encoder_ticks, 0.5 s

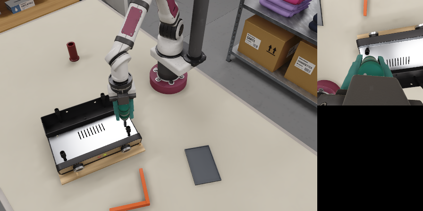R joints -24 21 102 -17 66 -55, 358 163 192, 2 2 -100, 87 -50 1, 34. Camera 692 695 970, -44 -48 -76, -75 66 1
1775,2286,3204,1853,2798,1427,34

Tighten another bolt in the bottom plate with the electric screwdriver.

1860,2194,3372,2051,2606,1301,0
